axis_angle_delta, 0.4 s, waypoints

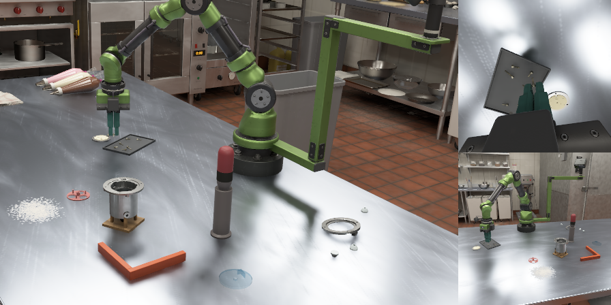R 294 -312 56, -3 -4 -100, 90 -43 -1, 6. Camera 1037 1230 657, -57 -74 -36, -81 59 6

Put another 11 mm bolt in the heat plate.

position: 4.2 -1.6 0.2; rotation: -0.67 0.47 -0.58 25.3; gripper: 0.0
